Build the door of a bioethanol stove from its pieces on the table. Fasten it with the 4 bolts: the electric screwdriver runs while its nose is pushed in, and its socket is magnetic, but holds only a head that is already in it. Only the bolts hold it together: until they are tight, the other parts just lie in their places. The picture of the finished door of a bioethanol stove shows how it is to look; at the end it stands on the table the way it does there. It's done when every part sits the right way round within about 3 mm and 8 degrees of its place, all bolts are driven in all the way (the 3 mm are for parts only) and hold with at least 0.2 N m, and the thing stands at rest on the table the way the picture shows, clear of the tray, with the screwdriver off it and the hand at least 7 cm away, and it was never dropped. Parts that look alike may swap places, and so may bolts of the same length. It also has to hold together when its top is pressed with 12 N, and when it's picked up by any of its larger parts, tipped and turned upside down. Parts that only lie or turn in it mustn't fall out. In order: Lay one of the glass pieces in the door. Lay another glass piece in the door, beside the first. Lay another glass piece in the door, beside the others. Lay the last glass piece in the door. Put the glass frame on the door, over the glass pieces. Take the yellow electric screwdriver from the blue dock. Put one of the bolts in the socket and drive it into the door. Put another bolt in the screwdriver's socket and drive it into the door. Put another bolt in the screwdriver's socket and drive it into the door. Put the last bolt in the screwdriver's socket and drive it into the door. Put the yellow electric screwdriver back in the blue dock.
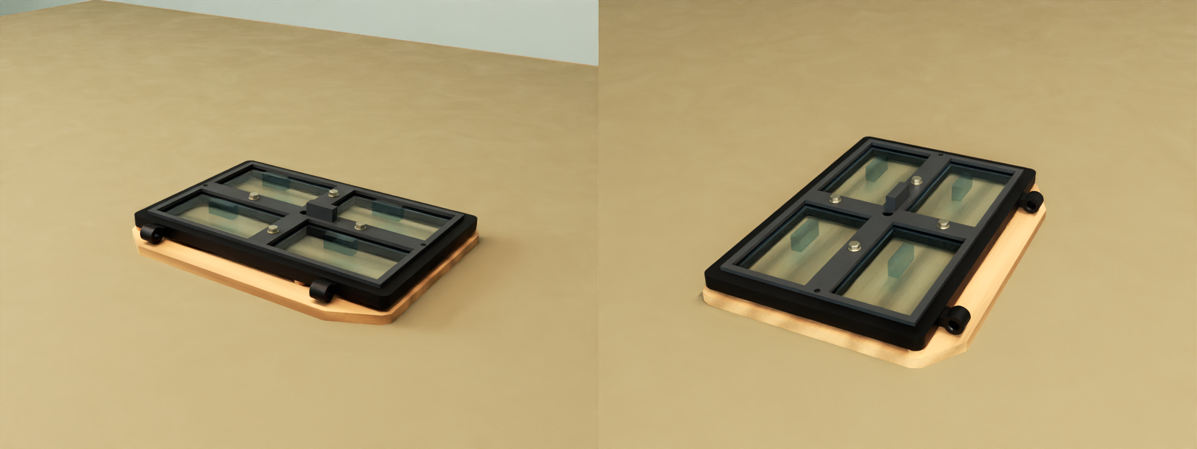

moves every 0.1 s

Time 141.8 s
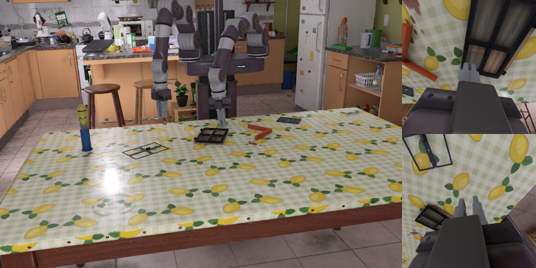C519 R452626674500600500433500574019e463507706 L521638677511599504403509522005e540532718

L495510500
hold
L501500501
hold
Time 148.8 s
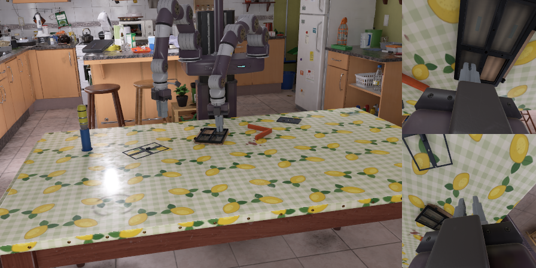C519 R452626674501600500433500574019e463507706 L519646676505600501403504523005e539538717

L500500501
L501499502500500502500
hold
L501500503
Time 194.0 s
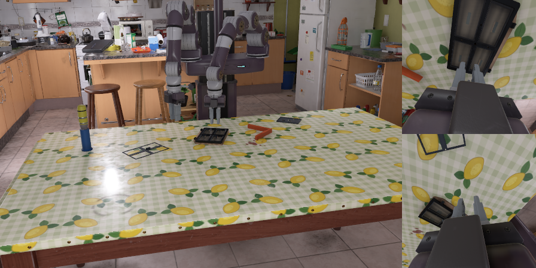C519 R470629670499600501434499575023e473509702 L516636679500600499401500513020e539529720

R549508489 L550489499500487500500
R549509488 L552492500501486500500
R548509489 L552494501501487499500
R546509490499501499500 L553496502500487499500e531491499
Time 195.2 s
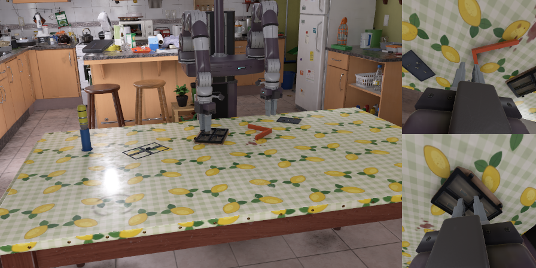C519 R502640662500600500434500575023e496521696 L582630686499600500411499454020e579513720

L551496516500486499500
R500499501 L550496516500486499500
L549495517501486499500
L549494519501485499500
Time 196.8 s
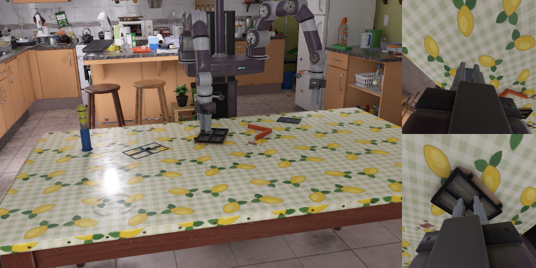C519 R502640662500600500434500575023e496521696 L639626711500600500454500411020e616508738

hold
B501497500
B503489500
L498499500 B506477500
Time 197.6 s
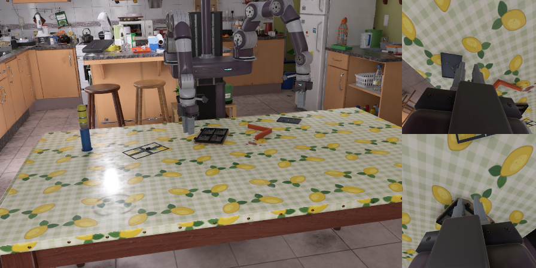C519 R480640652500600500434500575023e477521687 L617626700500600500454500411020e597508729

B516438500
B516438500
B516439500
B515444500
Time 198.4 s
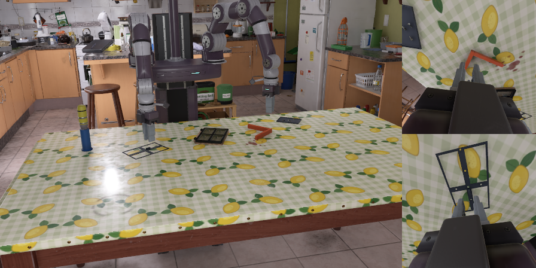C519 R440640633500600500434500575023e436521667 L577625682500600500454500411020e556508709

hold
hold
hold
hold
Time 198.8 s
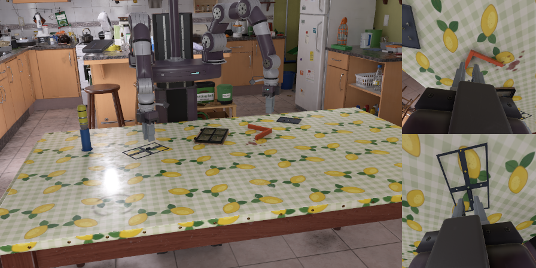C519 R441639633500600500434500575023e434521667 L578626682500600500454500411020e554508708

hold
hold
hold
hold
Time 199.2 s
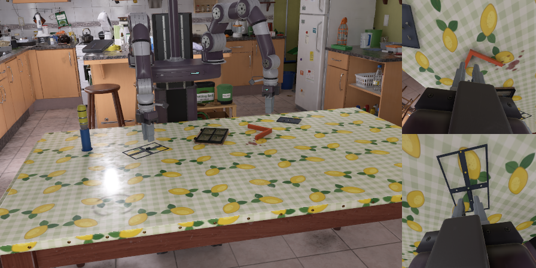C519 R440640633500600500434500575023e434521667 L578626681500600500454500411020e554508708

hold
hold
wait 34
R499500501
R498503500
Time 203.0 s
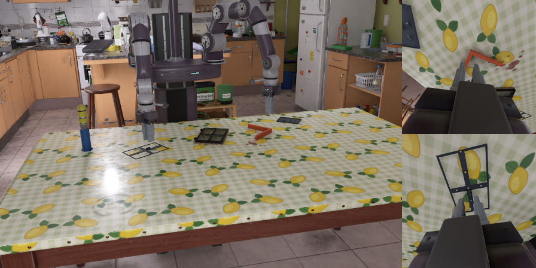C519 R440640633500600500434500575023e434521667 L578626682500600500454500411020e554508708

R497507500
R497512500
R496516500
R497515500
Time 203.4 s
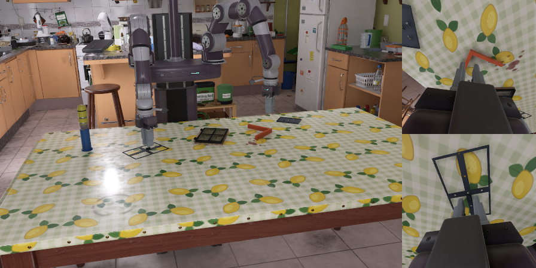C519 R439646633500600500434499575023e434526665 L578626681500600500454500411020e554508708

R498512501
R499508500
R499506501
hold
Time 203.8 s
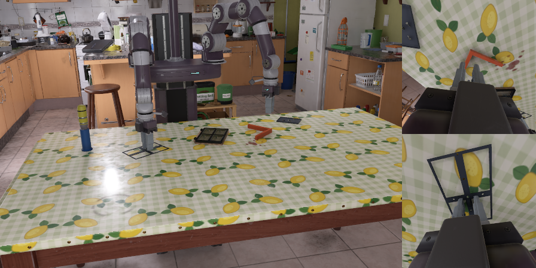C519 R439650633500600500434500575023e434530664 L578626682500600500454500411020e554508708

hold
hold
R500499501500500500476
hold
hold
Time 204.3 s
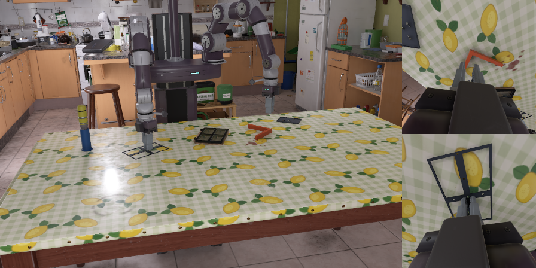C519 R439649632500600500434500575005e434530664 L578626682500600500454500411020e554508708

hold
hold
hold
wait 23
R499497500
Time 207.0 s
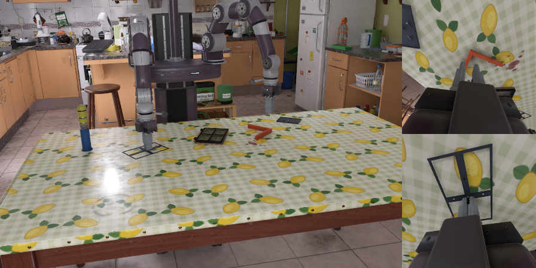C519 R439649633500600500434500575005e434530664 L578626682500600500454500411020e554508708

R499492500
R501484501500498500500
R503475502500495500500
R507472504500488500500
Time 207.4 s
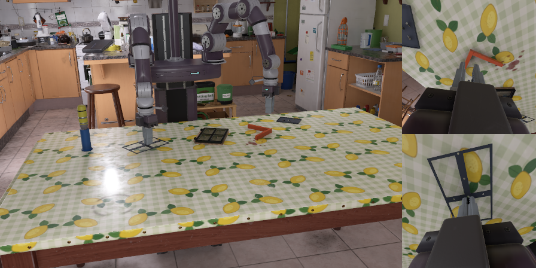C519 R440642633500600500430500571005e434524666 L578626681500600500454500411020e554508708

R513475507501479500500
R518483509501472500500
R520490510500469500500
R520495510500469500500
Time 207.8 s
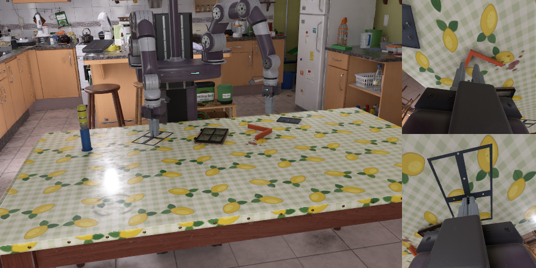C519 R448636636499600500407499537005e439518669 L578626681500600500454500411020e554508708

R519497509500469500500
R519499510501469500500
R519499510501469500500
R519500510500469499500
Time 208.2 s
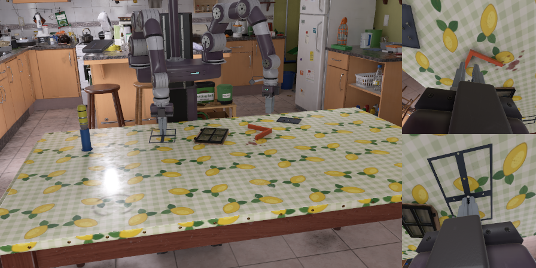C519 R456635640499600500400499490005e445517672 L578626681500600500454500411020e554508708

R519500510500470499500
R519499510500470500500
R519499510500469500500
R520499510500469500500
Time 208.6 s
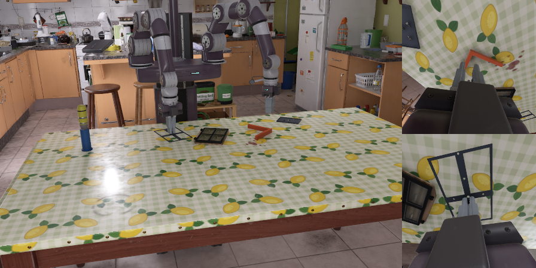C519 R465636644499600500416499446005e451517674 L578626682500600500454500411020e554508708

R519499509500469500500
R519499509500469499500
R519499510500469499500
R519499510500469500500
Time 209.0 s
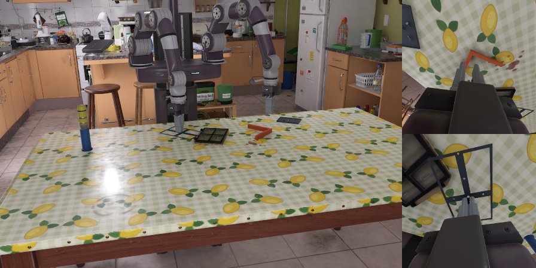C519 R474636648499600499449499414005e456517677 L578626682500600500454500411020e554508708

R519499510500469500500
R519499510501469500500
R519498509501470499500
R519498509500470499500
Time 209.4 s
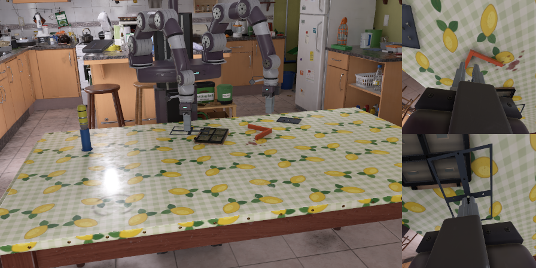C519 R483635652500600500493500400005e462518680 L578626682500600500454500411020e554508708

R519499509500469500500
R519499509500469500500
R519499510500469499500
R518499510500469499500
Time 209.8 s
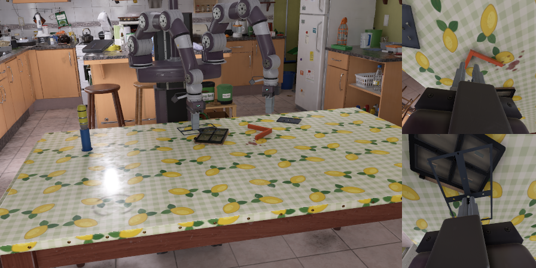C519 R491636656500600500540500408005e467518683 L578626682500600500454500411020e554508708

R518499510500469500500
R519499510500469500500
R520499509500469499500
R519500509500469499500
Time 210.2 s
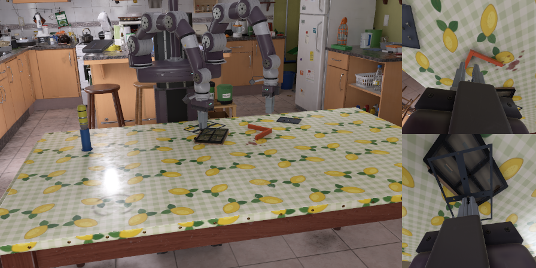C519 R500636660500600500577500436005e472520686 L578626682500600500454500411020e554508708

R519502510500469500500
R518505509500472500500
R516509508500475499500
R512513506500482499500
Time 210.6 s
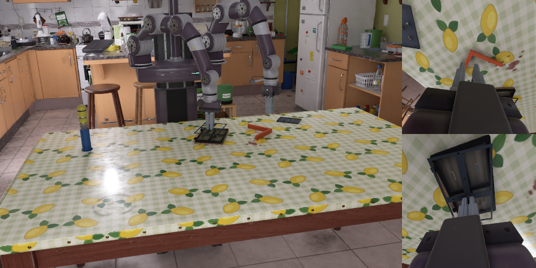C519 R508639663499600500596501472005e477524689 L578626682500600500454500411020e554508708

R505515504500491499500
R500511502
hold
R499500500500500500500
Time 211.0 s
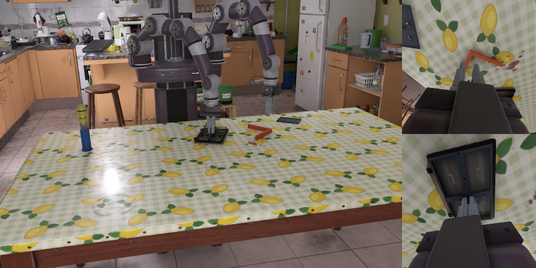C519 R509643664500600500597500477005e479528689 L578626681500600500454500411020e554508708

hold
hold
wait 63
R500500500
R501501500
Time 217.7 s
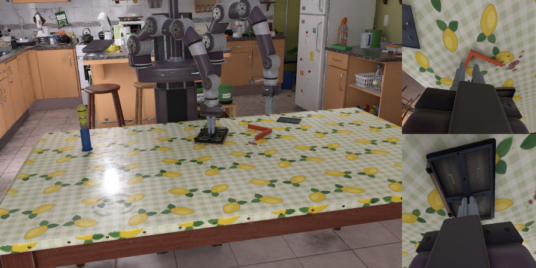C519 R509644664500600500597500477005e479528689 L578626682500600500454500411020e554508708

R500502500
hold
R499501501
hold
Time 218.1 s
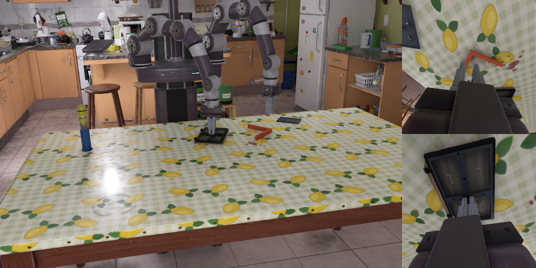C519 R509645664500600500597500477005e479529689 L578626682500600500454500411020e554508708

R499500501
R499500500
R498501500
hold
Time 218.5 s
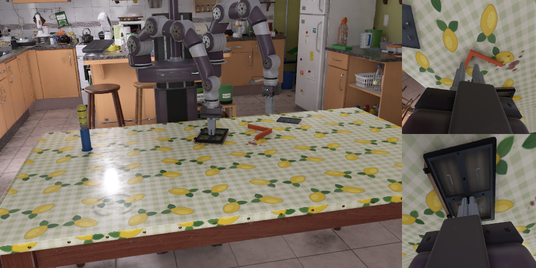C519 R509645664500600500597500477005e479530688 L578626682500600500454500411020e554508708

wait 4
R499499501
hold
hold
hold
R499500501500500500515
hold
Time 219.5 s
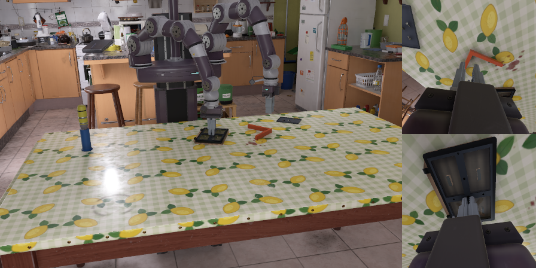C519 R509646664500600500597500477017e479530688 L578626682500600500454500411020e554508708

R499499500
hold
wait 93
R499498501
R499494501
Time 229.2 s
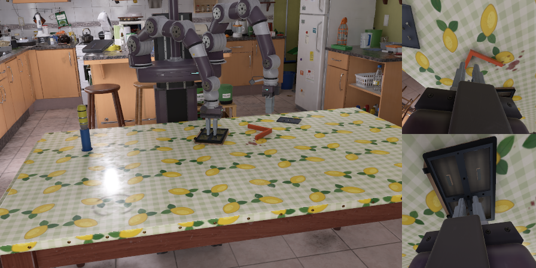C519 R509645664500600500597500477020e479530688 L578626682500600500454500411020e554508708

R498488501500501500500
R493481499500504500500
R485476496500508500500
R474473491500515500500
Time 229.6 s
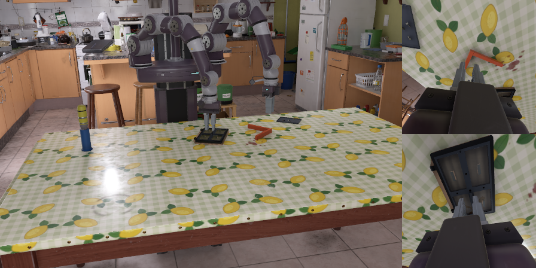C519 R506638663500600500596500471020e476523689 L578626682500600500454500411020e554508708

R464472488500521500500
R457474486500524500500
R453478486500526500540
R453479487500527501500
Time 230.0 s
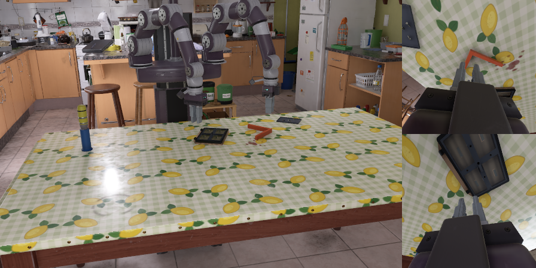C519 R489627657501600500580499441032e464511686 L578626682500600500454500411020e554508708

R452480487501527501500
R452480487501526501500
R451481488500526501500
R451482489500527501500
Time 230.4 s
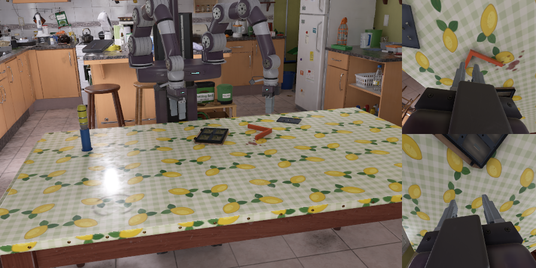C519 R469619651501600500551499414060e451503684 L578626682500600500454500411020e554508708

R452482490500527501500
R451482491500527501500
R451482491500526501500
R451483491501526501500
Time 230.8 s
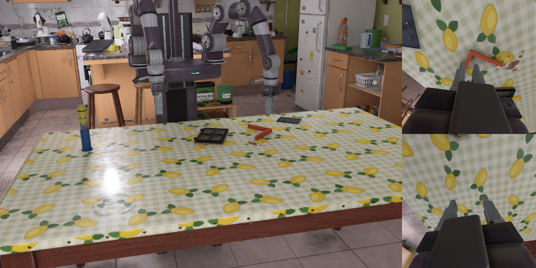C519 R449612646501600499514499401060e437496684 L578626682500600500454500411020e555509708

R451483491501527501500
R451483492500527501500
R451483493500527501500
R451483493500527501500
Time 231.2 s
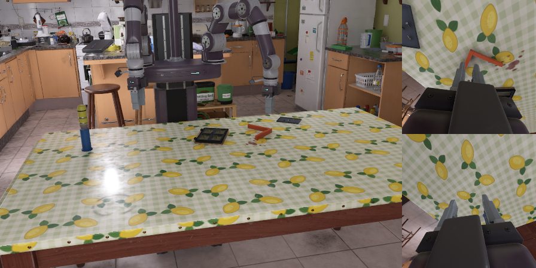C519 R429604643501600500474500403060e425492686 L578626682500600500454500411020e555509708

R450483493500527501500
R451484495500527501500
R451485496500527501500
R450485497501527501500
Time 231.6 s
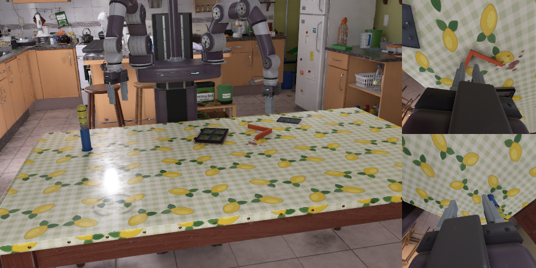C519 R408598640501600499438500421060e415490688 L578626682500600500454500411020e554509708

R449486497501528501500
R448489497500529501500
R448493498500528501500
R451498499500526501500
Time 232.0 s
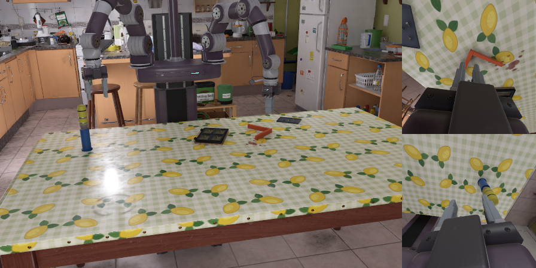C519 R386593638501600500412501453060e404491688 L578626682500600500454500411020e554509708

R457502500500524501500
R466502500500519501500
R476501500500513501500
R488501501500507501500
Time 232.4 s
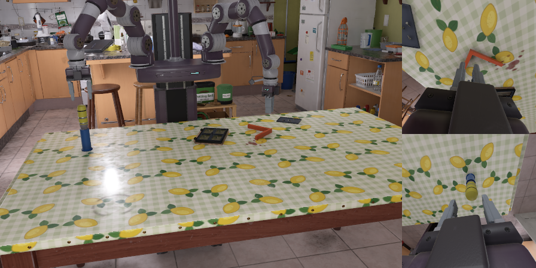C519 R371594638501600500402501480060e397494687 L577626681500600500454500411020e554509708

hold
hold
hold
hold
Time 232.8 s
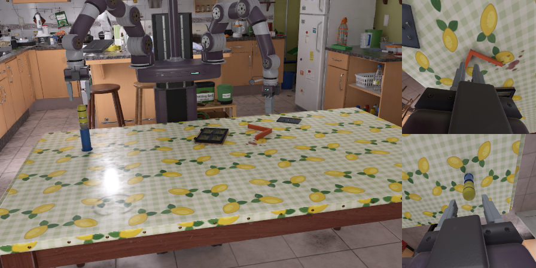C519 R371594638500600500402500482060e397495687 L578626681500600500454500411020e554509708

hold
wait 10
R500502500
R500506500
R500512500
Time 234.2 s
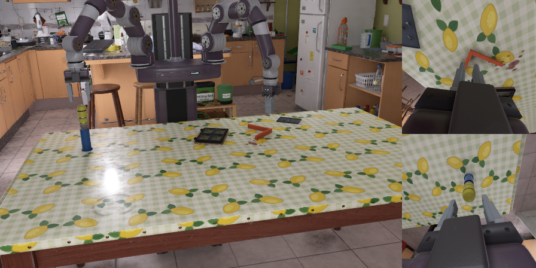C519 R371596638500600500402500482060e396495686 L578626682500600500454500411020e554509708

R500517500
R501523500
R500528500
R500530501
